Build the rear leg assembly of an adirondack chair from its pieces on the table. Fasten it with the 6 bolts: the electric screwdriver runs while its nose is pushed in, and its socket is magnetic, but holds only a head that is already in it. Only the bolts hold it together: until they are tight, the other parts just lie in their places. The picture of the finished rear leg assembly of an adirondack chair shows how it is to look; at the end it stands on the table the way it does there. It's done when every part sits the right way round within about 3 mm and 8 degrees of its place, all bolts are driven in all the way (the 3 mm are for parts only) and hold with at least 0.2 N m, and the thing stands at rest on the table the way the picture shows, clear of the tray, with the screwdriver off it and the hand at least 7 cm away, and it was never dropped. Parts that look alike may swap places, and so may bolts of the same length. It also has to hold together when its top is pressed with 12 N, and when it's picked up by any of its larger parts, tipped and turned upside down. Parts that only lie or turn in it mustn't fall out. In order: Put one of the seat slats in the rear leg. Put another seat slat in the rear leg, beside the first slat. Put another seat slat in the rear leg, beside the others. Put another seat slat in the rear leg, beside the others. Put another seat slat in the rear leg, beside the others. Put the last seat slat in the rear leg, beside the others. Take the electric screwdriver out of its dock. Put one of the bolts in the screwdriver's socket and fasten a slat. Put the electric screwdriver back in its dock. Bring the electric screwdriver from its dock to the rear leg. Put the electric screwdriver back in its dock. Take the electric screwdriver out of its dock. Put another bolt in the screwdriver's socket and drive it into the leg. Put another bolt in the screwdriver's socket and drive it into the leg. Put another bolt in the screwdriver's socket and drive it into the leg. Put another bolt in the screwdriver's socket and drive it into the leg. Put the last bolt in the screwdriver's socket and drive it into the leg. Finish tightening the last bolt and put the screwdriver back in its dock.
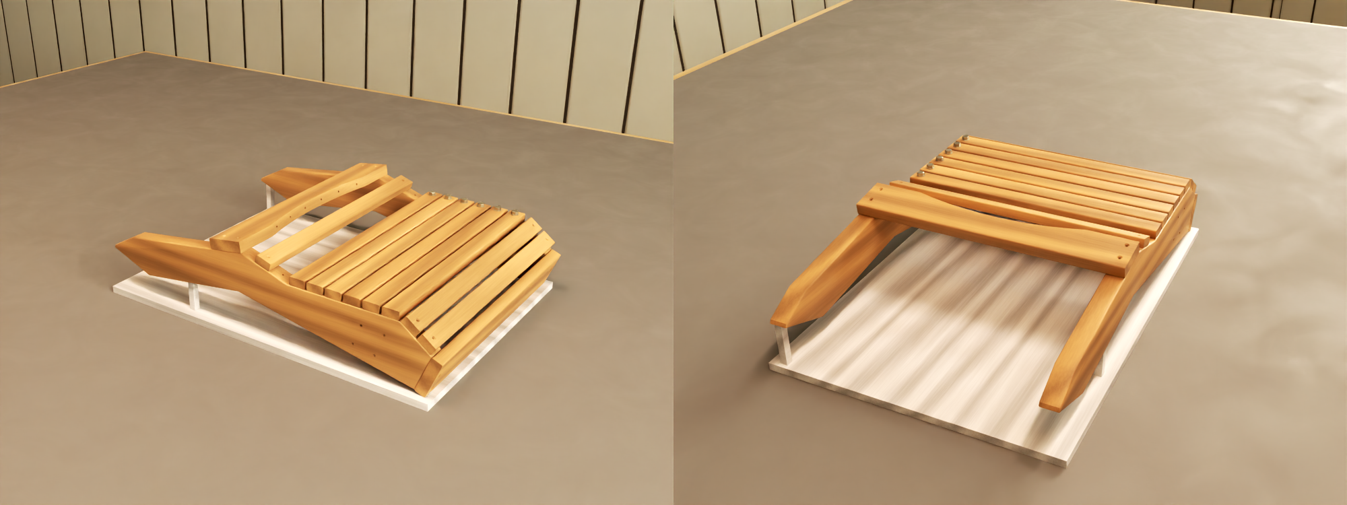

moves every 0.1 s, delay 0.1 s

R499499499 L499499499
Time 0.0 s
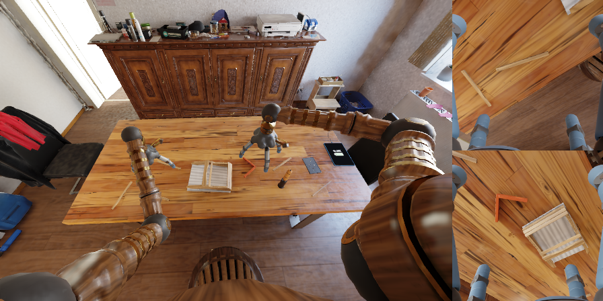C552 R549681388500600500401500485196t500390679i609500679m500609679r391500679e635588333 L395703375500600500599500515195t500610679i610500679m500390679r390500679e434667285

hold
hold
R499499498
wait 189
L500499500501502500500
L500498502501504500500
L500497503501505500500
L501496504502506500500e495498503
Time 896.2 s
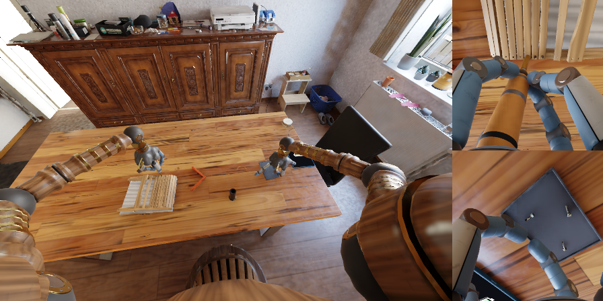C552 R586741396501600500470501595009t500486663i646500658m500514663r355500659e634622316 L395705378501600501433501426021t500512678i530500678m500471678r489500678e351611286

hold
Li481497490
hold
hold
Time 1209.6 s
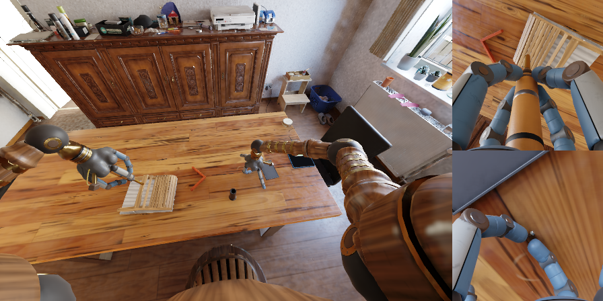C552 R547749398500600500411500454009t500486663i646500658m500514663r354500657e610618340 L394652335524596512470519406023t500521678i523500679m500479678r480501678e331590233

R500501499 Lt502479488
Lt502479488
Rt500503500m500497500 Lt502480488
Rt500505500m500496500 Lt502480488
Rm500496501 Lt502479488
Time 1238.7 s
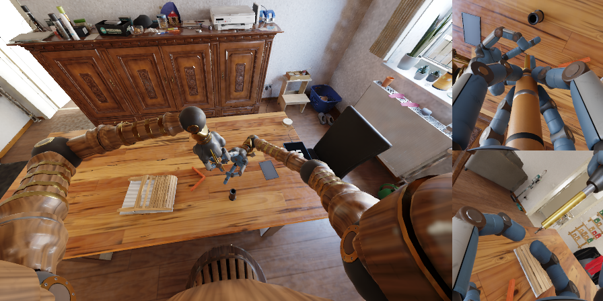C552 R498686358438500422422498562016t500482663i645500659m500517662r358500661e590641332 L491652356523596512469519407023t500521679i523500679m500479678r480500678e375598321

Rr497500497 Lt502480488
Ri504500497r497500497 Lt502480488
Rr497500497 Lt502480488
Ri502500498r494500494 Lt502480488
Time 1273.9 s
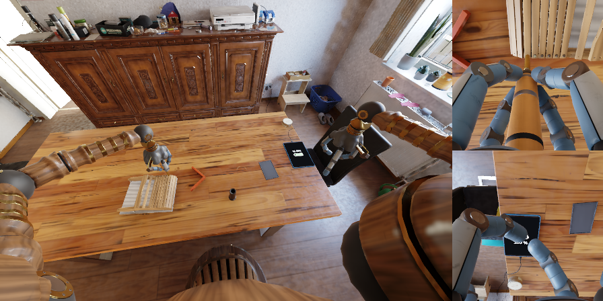C552 R639670377501600500419500559010t500485663i646500658m500514663r354500658e668582277 L407704379501600501433501426023t500521679i523500679m500478678r480500678e351602295

Lt502480488i467500479
Lt502480488i467500478
Lt502480488
Lt502480488
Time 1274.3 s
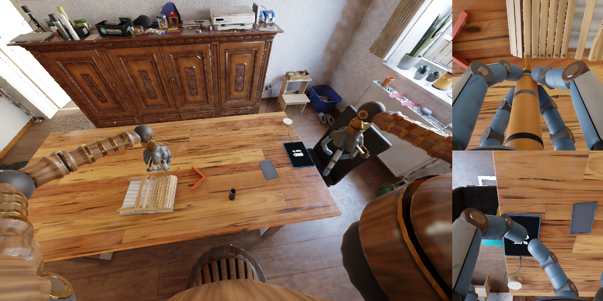C552 R639670377501600500419500559010t500485663i646500658m500514663r354500658e668582277 L407704379501600501433501426023t500521679i523500679m500478678r480500678e351602295

Lt502480488
Lt502480488
Lt502480488
Lt502480488
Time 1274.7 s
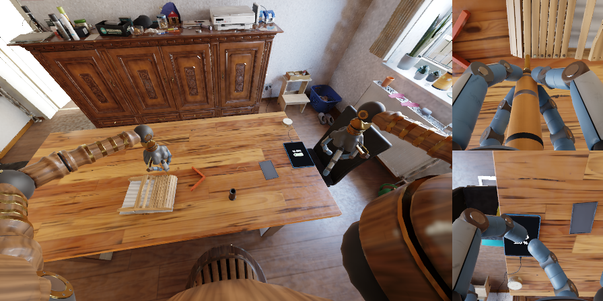C552 R639670377501600500419500559010t500485663i646500658m500514663r354500658e668582277 L407704379501600501433501426023t500521679i523500679m500478678r480500678e351602295

Lt502480488
Lt502480488
Lt502480488i467500479
Lt502480488
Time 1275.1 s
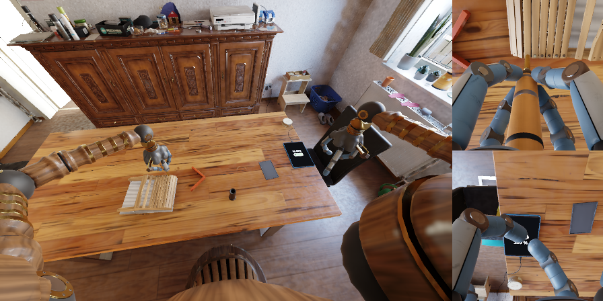C552 R639670377501600500419500559010t500485663i646500658m500514663r354500658e668582277 L407704379501600501433501426023t500521679i523500679m500478678r480500678e351602295

Lt502480488
Lt502480488
Lt502480488
Lt502480488
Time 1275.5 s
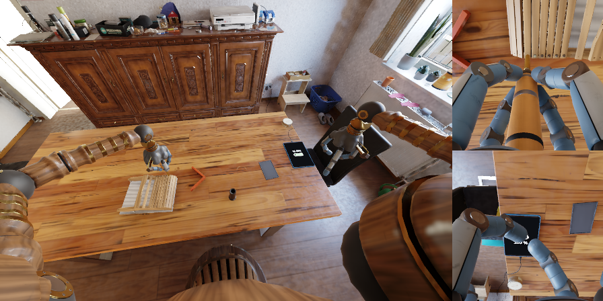C552 R639670377501600500419500559010t500485663i646500658m500514663r354500658e668582277 L407704379501600501433501426023t500521679i523500679m500478678r480500678e351602295

Lt502480488
Lt502480488
Lt502480488
Lt502480488
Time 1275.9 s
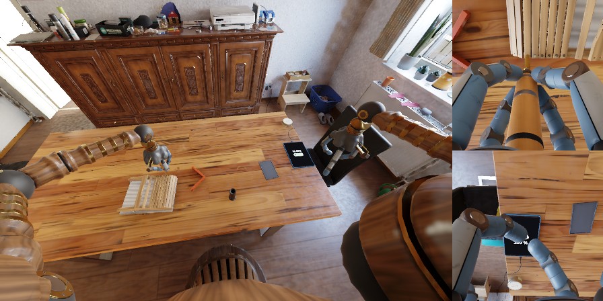C552 R639670377501600500419500559010t500485663i646500658m500514663r354500658e668582277 L407704379501600501433501426023t500521679i523500679m500478678r480500678e351602295

Lt502480488
Lt502480488
Lt502480488
Lt502480488
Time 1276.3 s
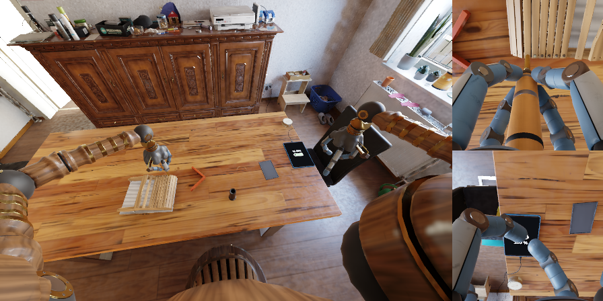C552 R639670377501600500419500559010t500485663i646500658m500514663r354500658e668582277 L407704379501600501433501426023t500521679i523500679m500478678r480500678e351602295

Lt502480488
Lt502480488
Lt502480488r530499480
Lt502480488
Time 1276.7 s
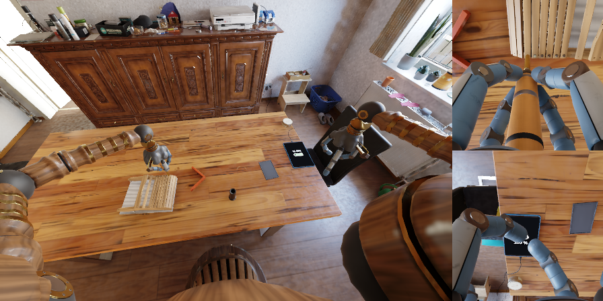C552 R639670377501600500419500559010t500485663i646500658m500514663r354500658e668582277 L407704379501600501433501426023t500521679i523500679m500478678r480500678e351602295

Lt502480488
Lt502480488
Lt502480488
Lt502480488
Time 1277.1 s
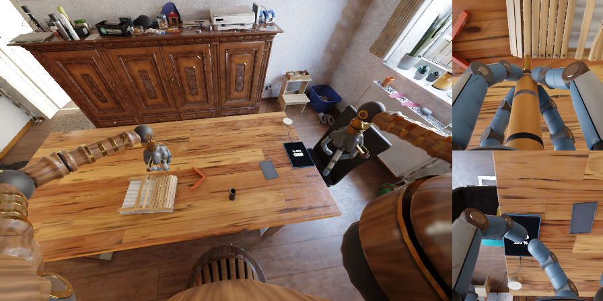C552 R639670377501600500419500559010t500485663i646500658m500514663r354500658e668582277 L407704379501600501433501426023t500521679i523500679m500478678r480500678e351602295

Lt502480488
Lt502480488
Lt502480488
Lt502480488
